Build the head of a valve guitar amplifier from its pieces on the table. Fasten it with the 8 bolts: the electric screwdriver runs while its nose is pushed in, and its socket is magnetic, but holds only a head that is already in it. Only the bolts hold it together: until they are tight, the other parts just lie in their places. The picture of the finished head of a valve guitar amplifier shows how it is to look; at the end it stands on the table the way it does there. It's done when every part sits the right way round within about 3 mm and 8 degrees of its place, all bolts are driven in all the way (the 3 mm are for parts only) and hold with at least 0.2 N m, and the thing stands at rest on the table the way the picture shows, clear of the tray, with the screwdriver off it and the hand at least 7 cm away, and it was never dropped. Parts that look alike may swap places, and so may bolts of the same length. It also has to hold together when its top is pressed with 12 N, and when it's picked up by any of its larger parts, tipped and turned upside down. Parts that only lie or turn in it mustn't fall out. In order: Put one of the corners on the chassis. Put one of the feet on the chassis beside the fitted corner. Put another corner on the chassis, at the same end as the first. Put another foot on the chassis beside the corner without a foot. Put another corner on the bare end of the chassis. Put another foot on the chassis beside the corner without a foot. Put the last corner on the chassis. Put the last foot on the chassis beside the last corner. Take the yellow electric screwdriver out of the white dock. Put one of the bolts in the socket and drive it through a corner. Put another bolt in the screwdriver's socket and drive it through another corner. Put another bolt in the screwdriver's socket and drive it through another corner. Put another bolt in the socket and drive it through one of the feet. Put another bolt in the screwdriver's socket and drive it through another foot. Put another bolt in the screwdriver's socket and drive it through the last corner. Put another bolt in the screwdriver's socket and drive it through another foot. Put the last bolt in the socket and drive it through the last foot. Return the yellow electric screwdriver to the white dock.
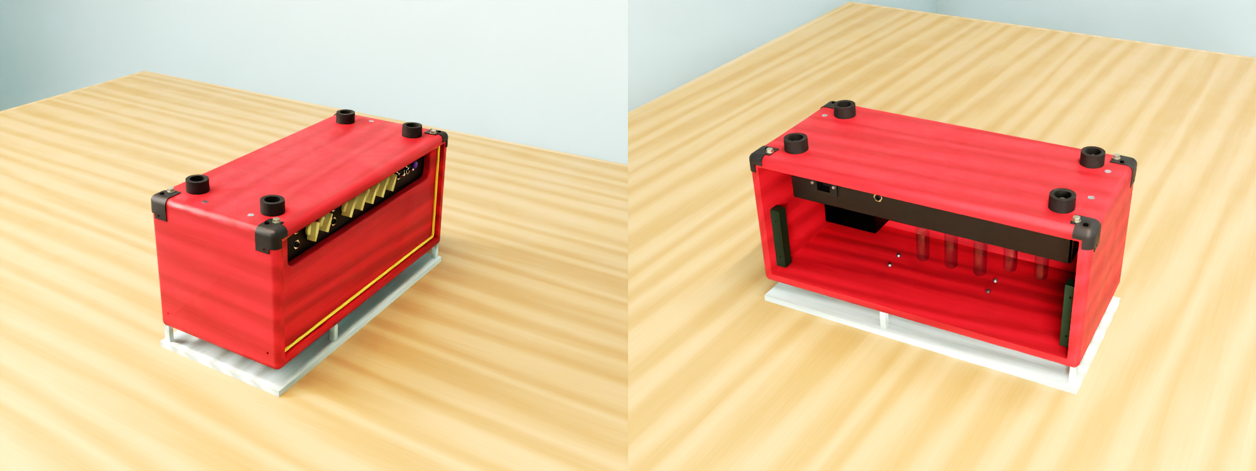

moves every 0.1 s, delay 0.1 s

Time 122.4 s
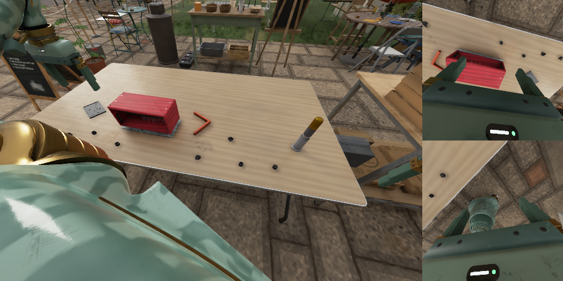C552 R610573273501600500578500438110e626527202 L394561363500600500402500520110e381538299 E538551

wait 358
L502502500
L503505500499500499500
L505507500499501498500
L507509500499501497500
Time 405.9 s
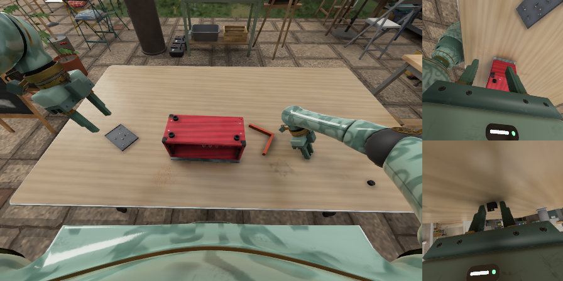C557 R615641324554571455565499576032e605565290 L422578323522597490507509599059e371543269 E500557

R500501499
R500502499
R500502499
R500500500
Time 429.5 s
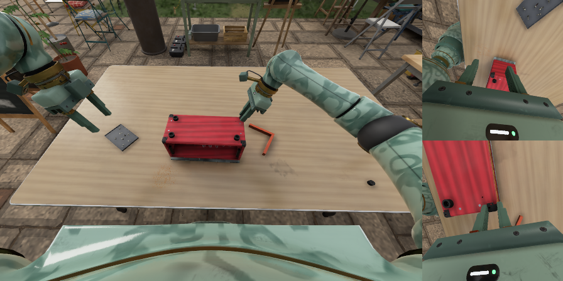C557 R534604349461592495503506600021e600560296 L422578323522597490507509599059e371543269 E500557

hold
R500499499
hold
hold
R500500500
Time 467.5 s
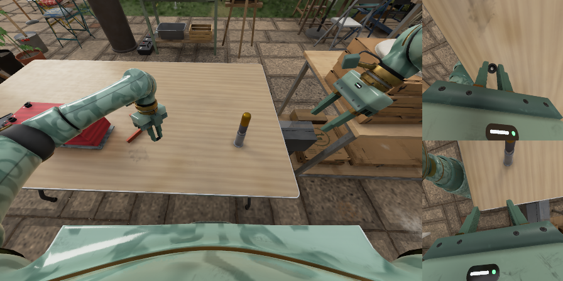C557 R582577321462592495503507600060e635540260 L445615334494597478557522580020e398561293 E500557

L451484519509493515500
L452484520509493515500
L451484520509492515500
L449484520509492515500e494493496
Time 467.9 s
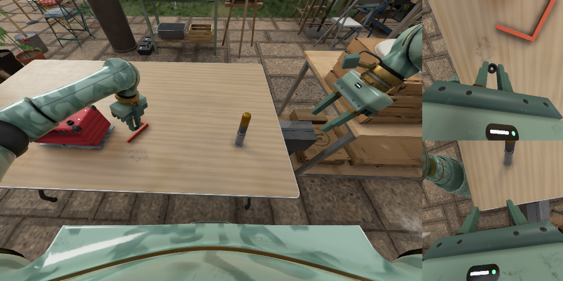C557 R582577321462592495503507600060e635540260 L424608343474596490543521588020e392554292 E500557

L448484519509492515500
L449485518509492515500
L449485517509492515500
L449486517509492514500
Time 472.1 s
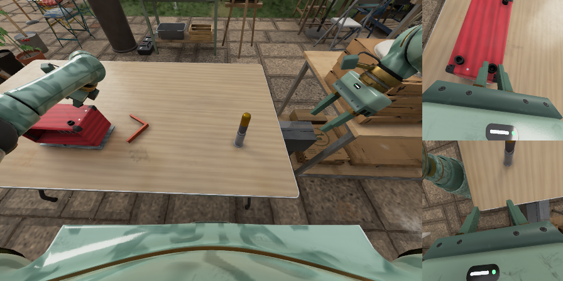C557 R582578321462592495503507600060e635541260 L367597364429571503505500600020e391552291 E500557

L497504500500500499500
L497504500
L497504500
L498504501
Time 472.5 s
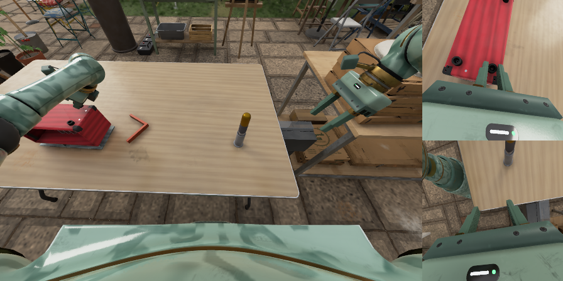C557 R582578321462592495503507600060e635541260 L366599365430571503505500600020e391552292 E500557

L498504501
L499504500
L500504500
L500504500
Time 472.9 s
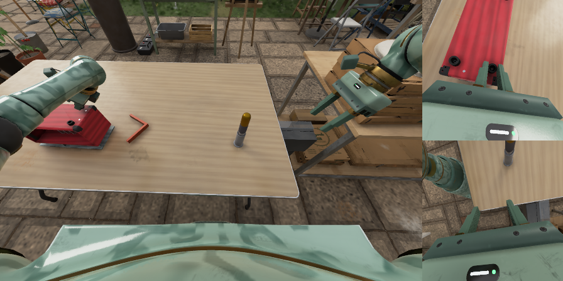C557 R582578321462592495503507600060e635540260 L365601365430571503505500600020e392553292 E500557

L500504500
L500504499
L500503499
L499502498
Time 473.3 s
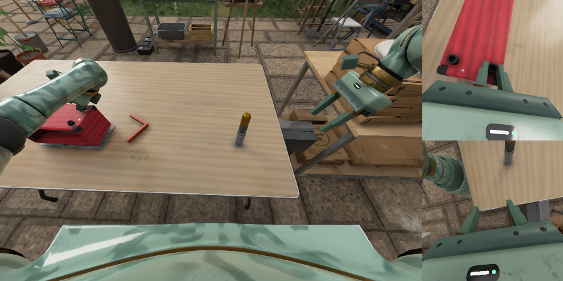C557 R582578321462592495503507600060e635541260 L365603365430571503505500600020e392554292 E500557

L499502498
L499500499
hold
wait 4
L500500499500500500505
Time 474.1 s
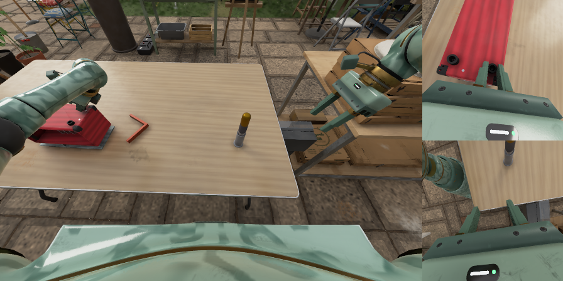C557 R582578321462592495503507600060e635541260 L365603365430571503505500600020e392554292 E500557

hold
L500499499499499500505
hold
hold
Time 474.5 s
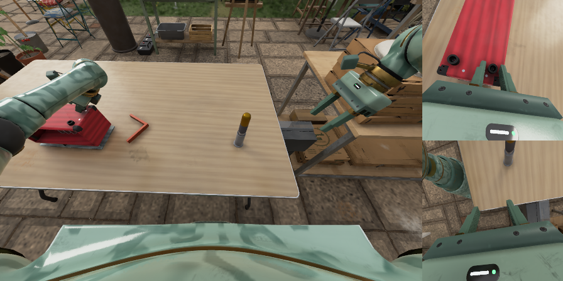C557 R582578321462592495503507600060e635540260 L365603365430571502504501600030e392554292 E500557

L500497500
L501493500501500500520
L501486499
L500480499500500500506
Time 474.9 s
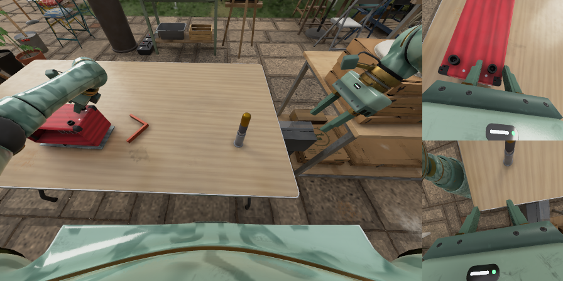C557 R582578321462592495503507600060e635540260 L365602365430571502504501600050e392553292 E500557

L500480499
L501484500
L500492500
L500497500
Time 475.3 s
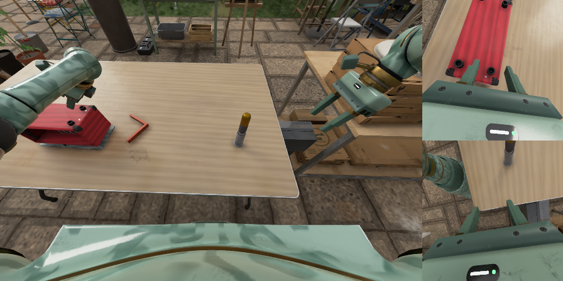C557 R582578321462592495503507600060e635541260 L365594365430571502504500600056e391551292 E500557

L500499499
hold
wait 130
R498500500500501500505 L502499498500500499504
R493500502500502500500 L506498495500501497500
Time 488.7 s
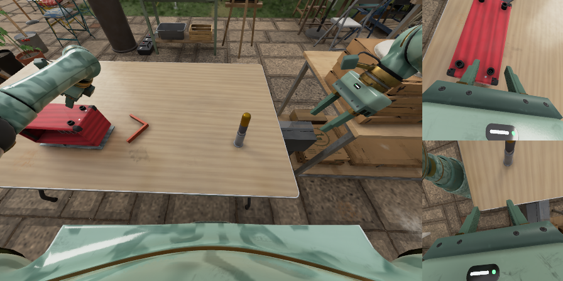C557 R582578321462592495503507600060e635541260 L365594365430571502504501600056e390551292 E500557

R486501506499505499500 L512497490499501494500
R476504510499508498500 L520495484499502491500
R467508515499511498500 L529494478498503488500
R460509518500514498500 L537493473498503485500
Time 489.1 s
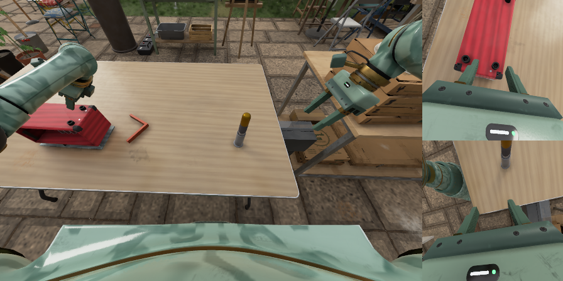C557 R576579324463593497510508599065e633542265 L371592361436577503506501600060e387550288 E500557

R458508520501515497504 L541492469497503483500
R457508519501515497500 L544491467497503482500
R456509520502515498497 L545490467497503482500
R455511521503514499500 L545488467497503482500
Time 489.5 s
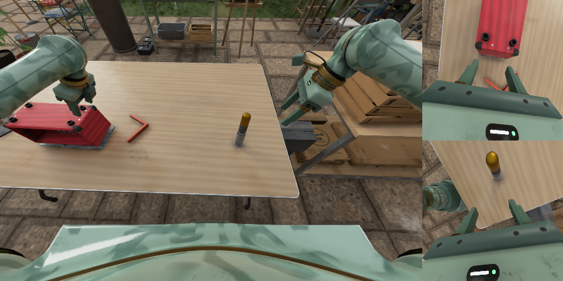C557 R559583332467594504531507595069e625546278 L388589348455589504512501599060e380547281 E500557

R456511521504513499500 L545487467496503482500
R461508518505511500500 L544487468496503481500
R468505514504509500500 L542488470497503482500
R478503509503506500500 L537489472497503484500
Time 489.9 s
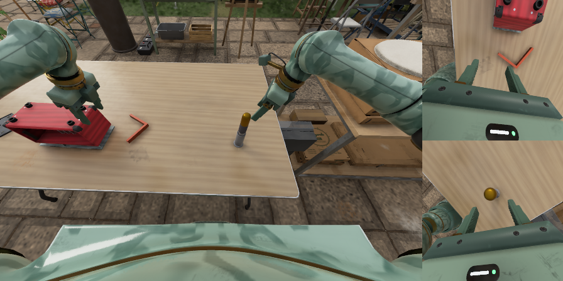C557 R541587341470594514548502588066e613549290 L406584334479598502517502598060e375542275 E500557

R487502506502504500500 L530491476497502487500
L521493483498502491500
L513495489499501494500
hold
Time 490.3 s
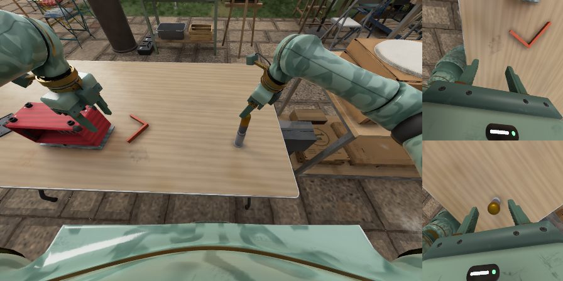C557 R534589344471594518554500584066e608550294 L419580325497600500521501598060e372540272 E500557

L502499498
hold
hold
hold
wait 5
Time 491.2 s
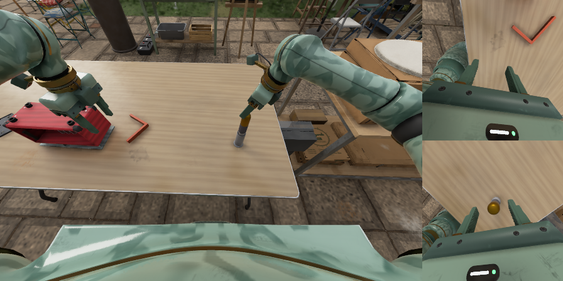C557 R534589344471594519554500584066e608550294 L420579323500600499522501598060e372540271 E500557

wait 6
R500500500
R499505500
R499511499501500500494
R499520499
R499527498500500500490
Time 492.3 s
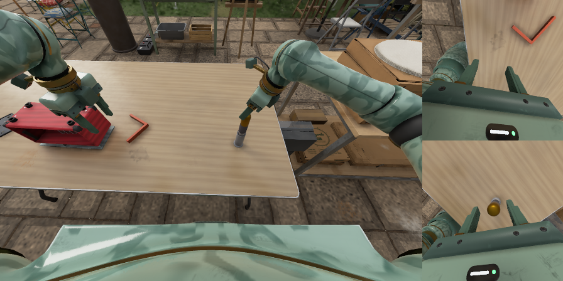C557 R534592344471594519554499584060e608552293 L420579323500600499522501598060e372540271 E500557

R500531499
R501531500
R501527499
R500521499
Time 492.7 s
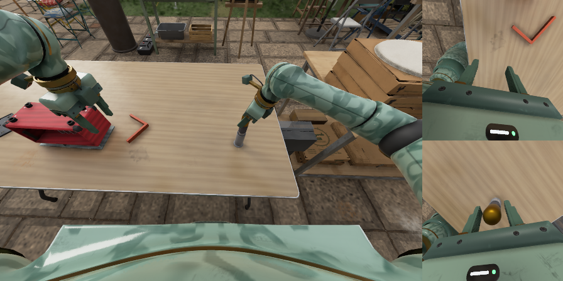C557 R534605344471594519554500584050e608559291 L420579323500600499522501598060e372540271 E500557

R499514499
R499508498
hold
hold
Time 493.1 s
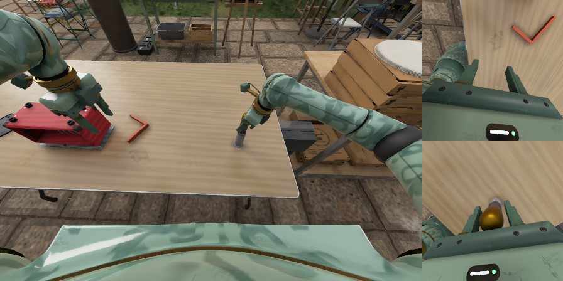C557 R534611344471594519554500584050e607562290 L420579323500600499521501598060e372540271 E500557

R500500500500500500492
R500500500
hold
R500499499501500500492
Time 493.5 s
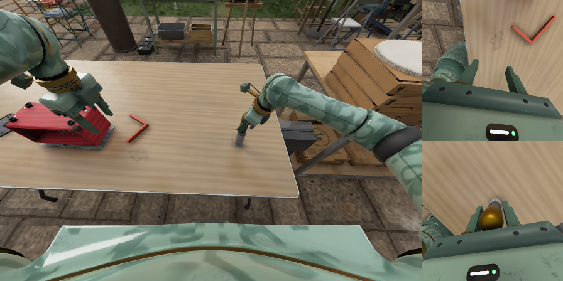C557 R534611344471594519554500584042e607562290 L420579323500600499521501598060e372540271 E500557

hold
hold
hold
R500499499499500500490
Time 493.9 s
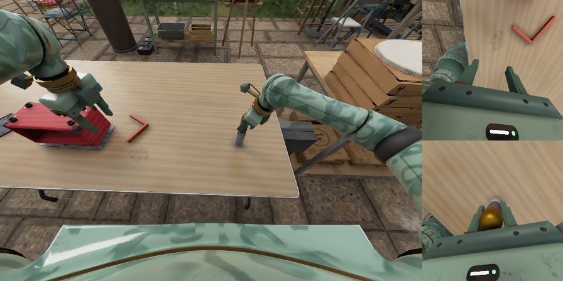C557 R534611344471594520554499584034e607562289 L420579323500600499521501598060e372540271 E500557

R500499499499500500490
R500499499500500501490
hold
hold
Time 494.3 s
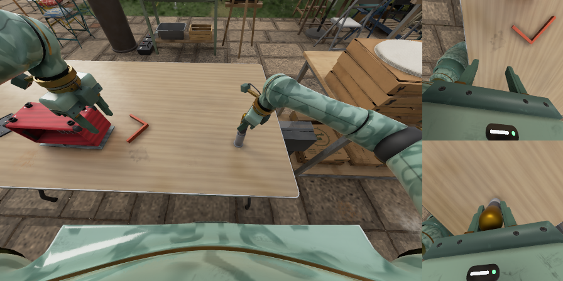C557 R534611344471594520554499584034e607562289 L420579323500600499522501598060e372540271 E500557

R499499499499500500500
hold
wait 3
R500498499
R499496499
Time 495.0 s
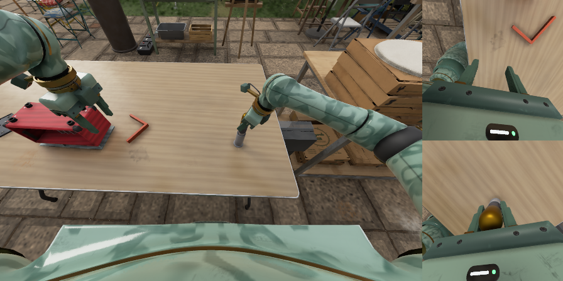C557 R534611344471594519554499584034e607562289 L420579323500600499521501598060e372540271 E500557

R499490499
R500482500
R501473501
R500464500
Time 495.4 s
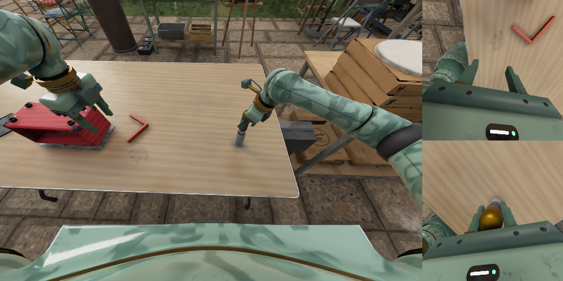C557 R534606344471594519554500584034e608561290 L420579323500600499522501598060e372540271 E500557

R500460500
R500461501
R500467501
R500475500
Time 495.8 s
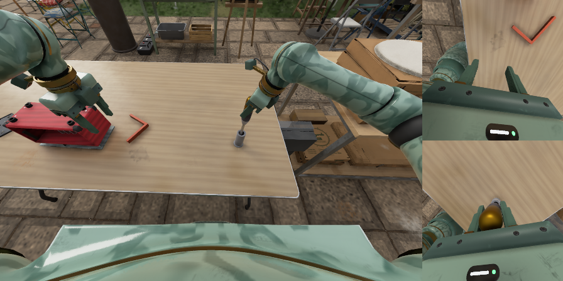C557 R534590344471594519554500584034e608552293 L420579323500600499521501598060e372540271 E500557

R500484500
R500492500
hold
hold
